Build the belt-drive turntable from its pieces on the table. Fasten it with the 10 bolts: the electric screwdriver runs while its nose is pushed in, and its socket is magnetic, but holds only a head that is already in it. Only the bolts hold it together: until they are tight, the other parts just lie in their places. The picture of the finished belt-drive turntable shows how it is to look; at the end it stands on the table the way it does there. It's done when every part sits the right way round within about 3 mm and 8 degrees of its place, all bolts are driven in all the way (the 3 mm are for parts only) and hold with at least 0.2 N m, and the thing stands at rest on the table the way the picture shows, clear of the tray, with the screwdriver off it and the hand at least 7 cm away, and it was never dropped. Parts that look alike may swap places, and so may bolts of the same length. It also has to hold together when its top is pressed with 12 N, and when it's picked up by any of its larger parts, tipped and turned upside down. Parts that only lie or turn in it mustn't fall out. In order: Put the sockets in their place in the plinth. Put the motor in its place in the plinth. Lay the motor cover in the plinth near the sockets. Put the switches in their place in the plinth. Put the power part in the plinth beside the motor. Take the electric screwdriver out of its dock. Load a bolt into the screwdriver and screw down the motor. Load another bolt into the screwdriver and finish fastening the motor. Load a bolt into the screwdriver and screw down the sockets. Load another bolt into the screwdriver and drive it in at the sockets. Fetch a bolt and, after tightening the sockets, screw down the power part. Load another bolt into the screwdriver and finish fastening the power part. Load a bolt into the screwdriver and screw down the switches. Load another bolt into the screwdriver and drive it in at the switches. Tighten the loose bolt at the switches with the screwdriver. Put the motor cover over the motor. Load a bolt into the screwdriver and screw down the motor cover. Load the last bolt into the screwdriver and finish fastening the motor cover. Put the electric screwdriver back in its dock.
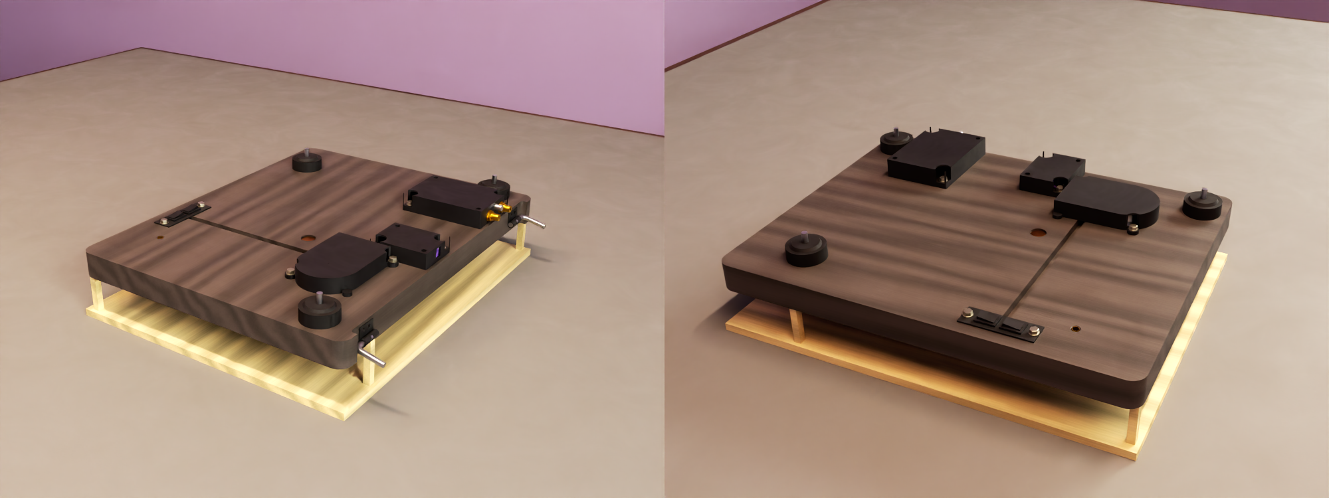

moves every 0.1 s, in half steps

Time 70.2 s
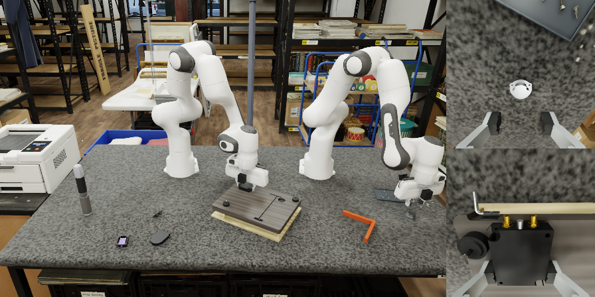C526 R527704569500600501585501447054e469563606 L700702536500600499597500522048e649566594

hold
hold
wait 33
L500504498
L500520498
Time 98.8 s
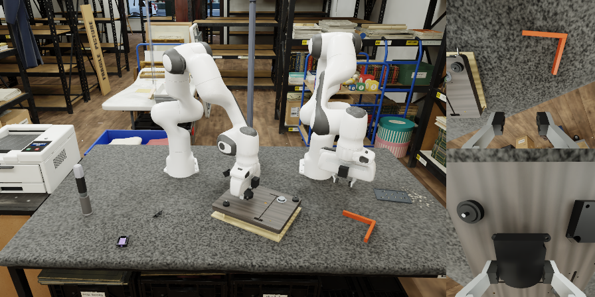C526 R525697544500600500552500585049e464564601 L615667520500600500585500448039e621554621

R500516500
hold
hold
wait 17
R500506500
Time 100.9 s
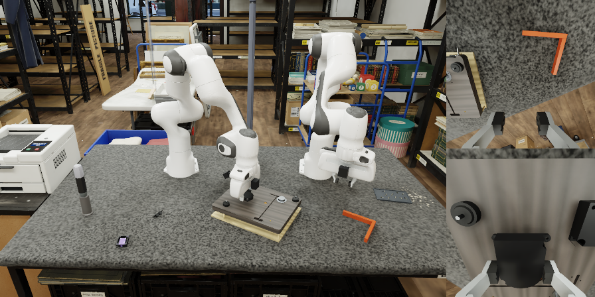C526 R525698544500600500553500585049e465565599 L615667520500600500585500448039e621554621

R500514500
R500520500500498500500
R502518500
R502514500
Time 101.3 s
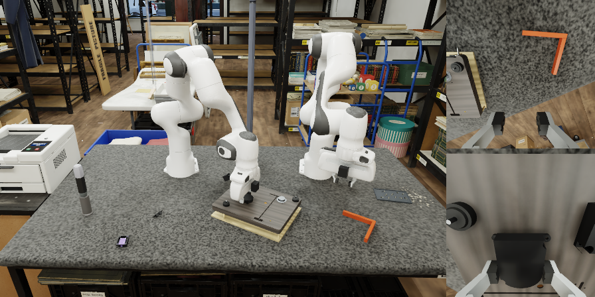C526 R525701544500600500552500586049e466566597 L615667520500600500585500448039e621554621

R500510500
R500510500
R500508500
R500506500
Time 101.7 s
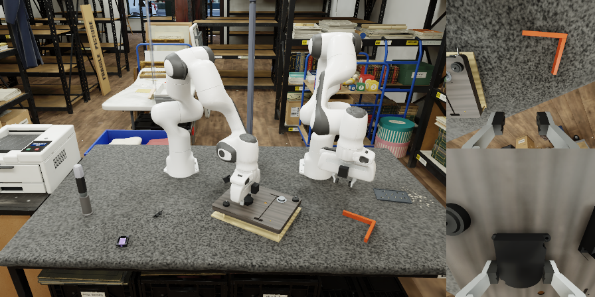C526 R525703545500600500552500586049e467567595 L615667520500600500585500448039e621554621

R500504498
hold
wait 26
R500502500500500500514
R500502500500500500511
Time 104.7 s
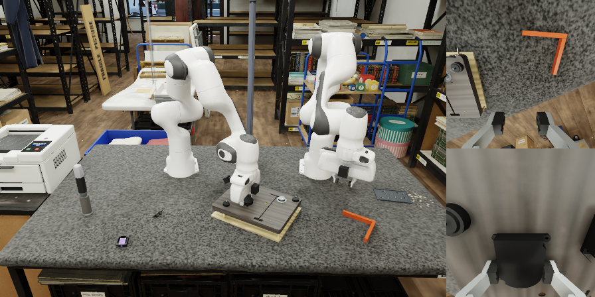C526 R525704544499600499552501585049e467568595 L615667520500600500585500448039e621554621

hold
hold
R500496500
R502476500
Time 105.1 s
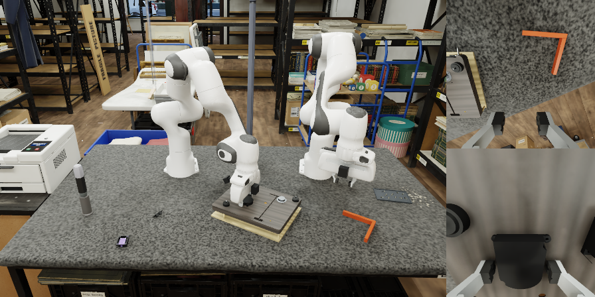C526 R525704544499600500552501585063e467568595 L615667520500600500585500448039e621554621

R498454500500502500500
R478442503502510500500
R456444506504522502500
R450460504504532506500
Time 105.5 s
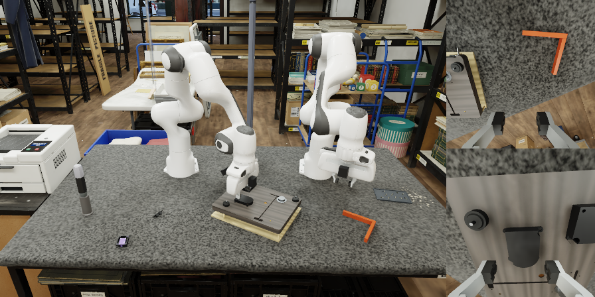C526 R521693545500600500558500581060e462562604 L615667520500600500585500448039e621554621

R454476502506536508500
R456488500506538508500
R458490500506538506500 L500500500
R460494500506538506500
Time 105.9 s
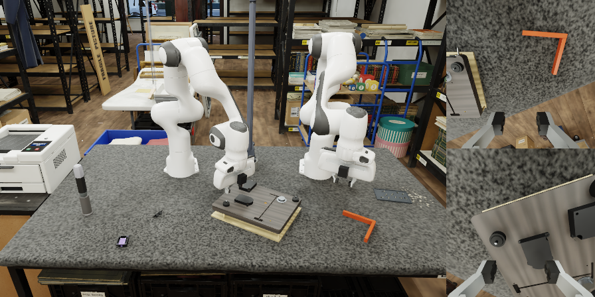C526 R511689545496600505578500563060e459559610 L615667520500600500585500448039e621554621

R460494500506538504500
R460498500508536504500
R460500500508536504500
R460500500508538504500
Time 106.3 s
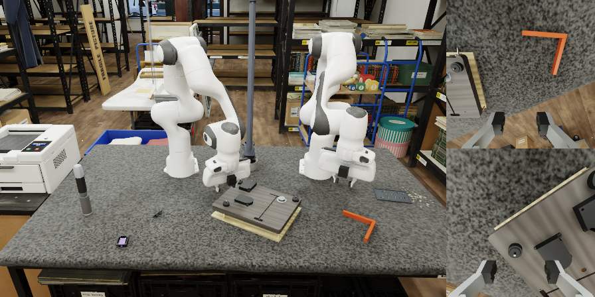C526 R503689545496599511592500539060e457558611 L615667520500600500585500448039e621554621

R458496502508538504511
R458496500508536502500
R460498498508536502500
R460500500508538502500
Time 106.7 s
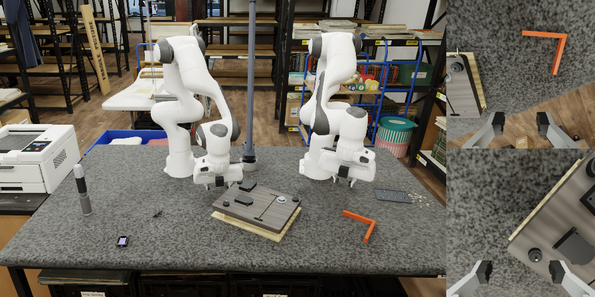C526 R494688545498598518599500512071e455558613 L615667520500600500585500448039e621554621

R458502502508538502500
R458502502508538500500
R460500502508536500500
R460498500506536500500
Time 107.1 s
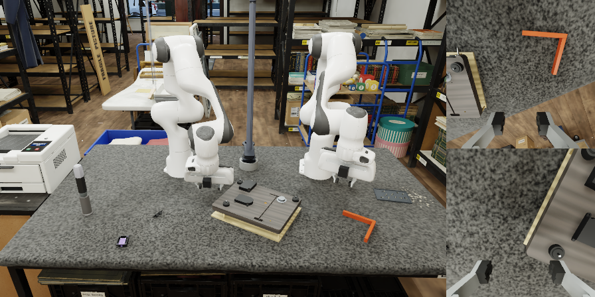C526 R486689545504597523599500484071e453557613 L615667520500600500585500448039e621554621

R462498500508536498500
R462500500508538498500
R460502500508538498500
R462500502506538498500
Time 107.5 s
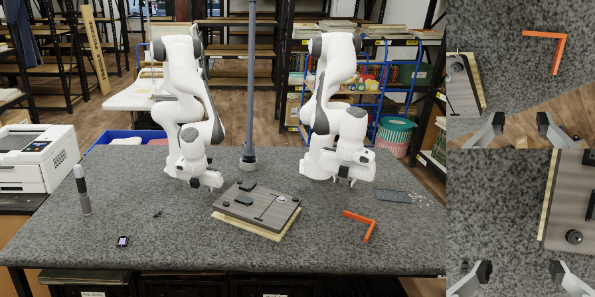C526 R477688545512596526591500457071e451557614 L615667520500600500585500448039e621554621

R462498504506538496500
R460498502506536496500
R458500502508536496500
R458500500506538496500
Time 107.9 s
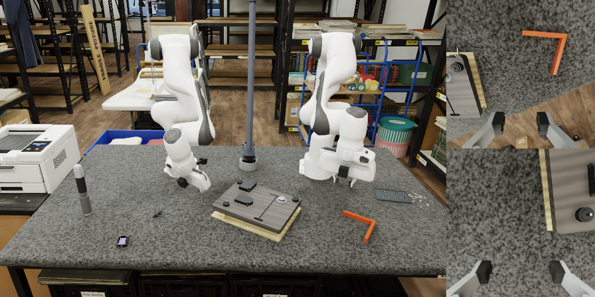C526 R469688546522594526575500434071e448556616 L615667520500600500585500448039e621554621

R460498500506538496500
R458498500506538494500
R460498502504536494500
R462498502504538494500
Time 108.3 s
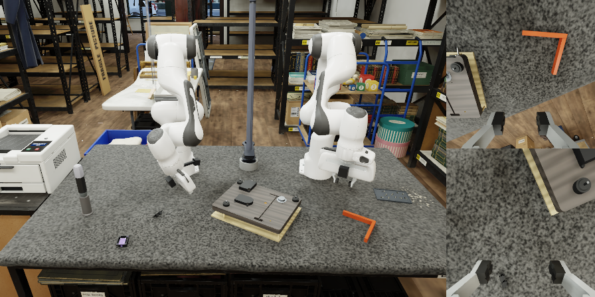C526 R460688546533592521554500416071e446556617 L615667520500600500585500448039e621554621

R464498500504538494500
R462500500504538494500
R462500502504536492500
R462500500502536492500
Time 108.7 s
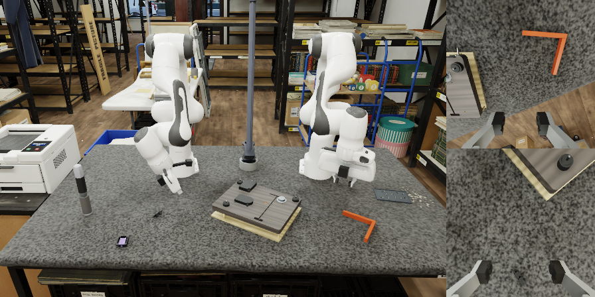C526 R454688546541590514532500405071e444555619 L615667520500600500585500448039e621554621

R460502498502536494500
R462502498502538494500
R462504498500538492500
R462504500500538492500
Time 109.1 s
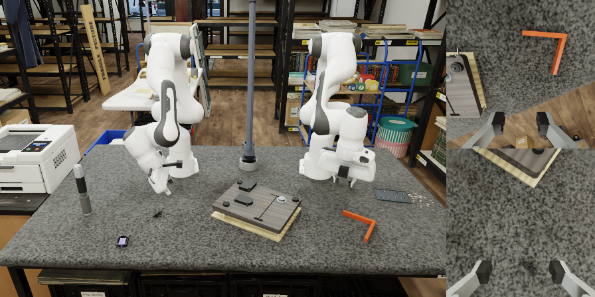C526 R445688546549587501502500400071e442555620 L615667520500600500585500448039e621554621

R460506500500538492500
R460506500500536492500
R462508500498536494500
R460508498498538494500
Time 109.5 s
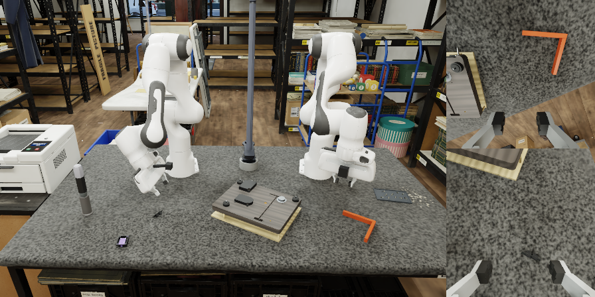C526 R436689545552584486474500403071e440555619 L615667520500600500585500448039e621554621

R458512498498538494500
R456518500498538492500
R454528502498536494500
R462548502498526496500
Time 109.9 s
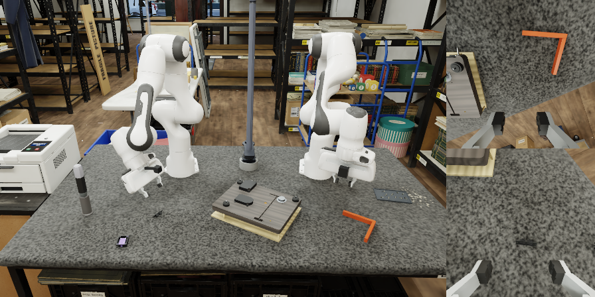C526 R427693545550581470449500414071e438556616 L615667520500600499585500448039e621554621

R476566503498514498500
R492564502498506498500
R500544500
R502522498
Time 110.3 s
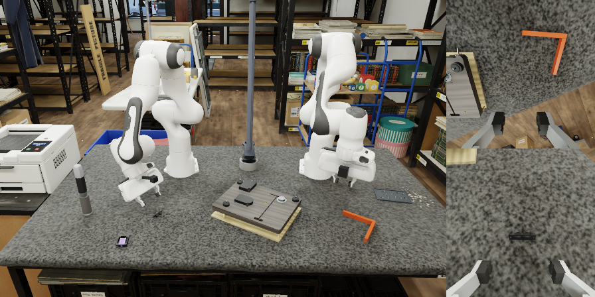C526 R424705546549580466443500418071e434561602 L615667520500600499585500448039e621554621

hold
R500500500
hold
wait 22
R502502500
